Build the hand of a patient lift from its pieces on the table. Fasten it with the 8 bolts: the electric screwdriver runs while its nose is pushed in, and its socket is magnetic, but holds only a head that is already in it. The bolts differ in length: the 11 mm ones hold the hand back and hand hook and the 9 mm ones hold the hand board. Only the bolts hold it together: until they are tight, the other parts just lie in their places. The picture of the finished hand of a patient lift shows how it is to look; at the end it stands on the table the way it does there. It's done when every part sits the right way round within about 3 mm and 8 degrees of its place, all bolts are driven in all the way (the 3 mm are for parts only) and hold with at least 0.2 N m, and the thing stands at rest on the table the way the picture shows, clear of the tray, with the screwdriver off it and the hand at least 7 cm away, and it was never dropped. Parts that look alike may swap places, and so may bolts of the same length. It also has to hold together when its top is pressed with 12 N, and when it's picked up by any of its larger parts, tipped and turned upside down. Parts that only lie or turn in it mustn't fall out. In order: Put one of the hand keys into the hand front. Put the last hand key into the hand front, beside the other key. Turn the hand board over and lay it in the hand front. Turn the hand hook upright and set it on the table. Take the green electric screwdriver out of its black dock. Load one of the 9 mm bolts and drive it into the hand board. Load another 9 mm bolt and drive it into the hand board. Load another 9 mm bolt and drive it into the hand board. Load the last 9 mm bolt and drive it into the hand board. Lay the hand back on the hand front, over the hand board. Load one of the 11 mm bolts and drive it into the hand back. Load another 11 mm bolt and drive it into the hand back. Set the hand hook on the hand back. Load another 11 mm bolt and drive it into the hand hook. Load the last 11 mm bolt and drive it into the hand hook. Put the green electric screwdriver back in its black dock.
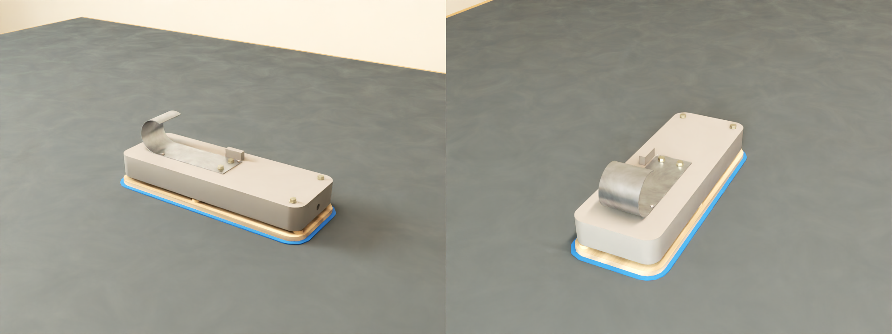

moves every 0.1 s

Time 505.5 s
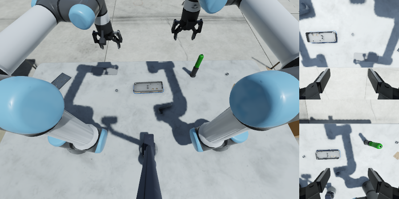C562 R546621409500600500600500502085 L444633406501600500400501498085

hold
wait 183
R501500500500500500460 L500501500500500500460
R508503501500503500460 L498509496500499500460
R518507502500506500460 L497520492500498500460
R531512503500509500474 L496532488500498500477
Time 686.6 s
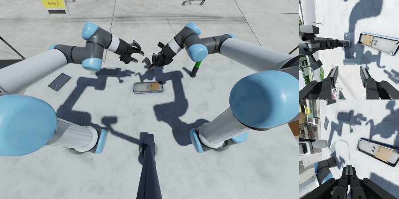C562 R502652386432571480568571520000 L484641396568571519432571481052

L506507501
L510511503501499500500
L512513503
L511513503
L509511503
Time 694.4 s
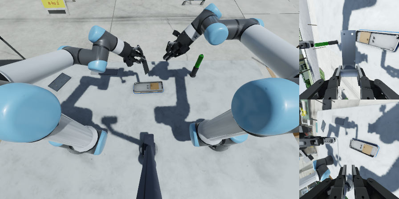C562 R526638393439578484575563521013 L486650400563576519424565491034

R550502521504501484540 L490531519510521522500
R550504520504502483540 L495538522510524523500
R551505520504502483512 L495540524509527523500
R552506521504503482500 L495541524508529522500
R551506520504503482500 L496538523506529521500
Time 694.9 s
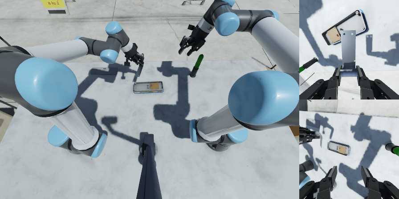C562 R553640404464593493591537521058 L483671412535593508414528542034

R552506521504503481500 L496538522505530521500
R550506522503503482500 L495535522503530520500
R550506522503504482500 L494535521501529518500
R548505519503504482500 L496534519500525515500
R540505515502504485500 L497532514500518511500
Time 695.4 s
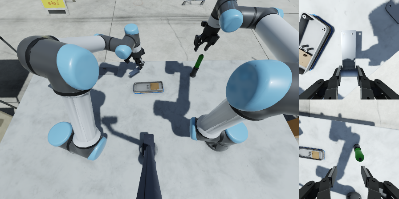C562 R579643415493600499598507516058 L480690423506600500441503581034

R526510510501502490500 L497530509500512507500
R513511505501501495500 L497525504501507504500
L499519501
R501501500 L500513500
R500500500500500499500 L500507499500500500500
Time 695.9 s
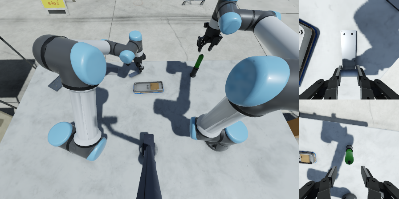C562 R585646417500600500599501515058 L479701424500600500448500586034

hold
hold
hold
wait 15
L500501500501501501500
L500503500502503503500
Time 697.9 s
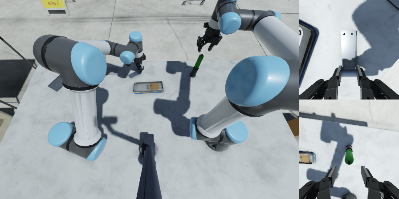C562 R585646417500600500599500515058 L479701424500600501449499586034

L500504499
L500503499
L500502500
L500502500
L499502500
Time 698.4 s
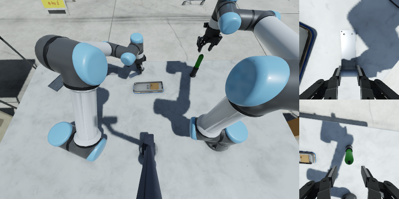C562 R585646417500600500599500515058 L479703424498600502451497587034

L499502500
L500503500
hold
L500500500
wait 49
L500500500500500500515
